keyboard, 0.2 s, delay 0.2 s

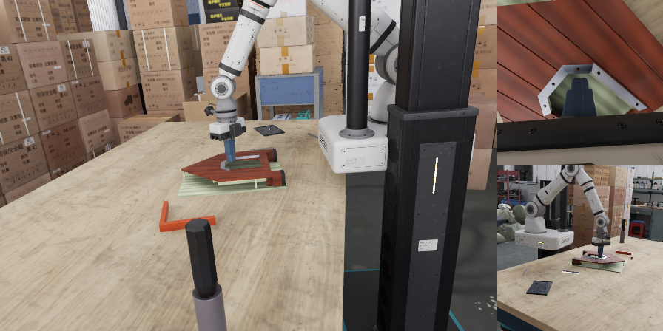R -86 370 1092, 1 100 0, 68 0 74, 0. Base. Camera 427, -3 34 94, 100 8 0

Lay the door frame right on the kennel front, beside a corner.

> f1 w1
